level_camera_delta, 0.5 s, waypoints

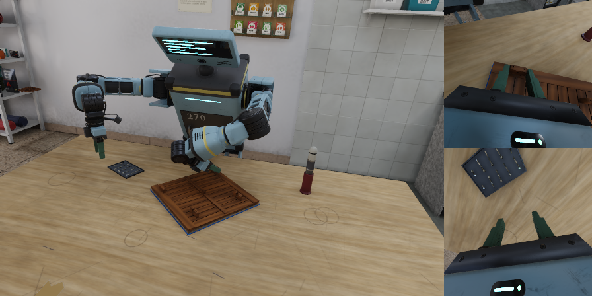R -477 516 1056, 0 100 1, 57 1 -82, 58. L -4 594 1102, 67 57 47, 58 0 -81, 35. Base. Camera 646, 2 41 91, 100 -4 0

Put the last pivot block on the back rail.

R500499500499500500500 L500505500500500500491 B500500500
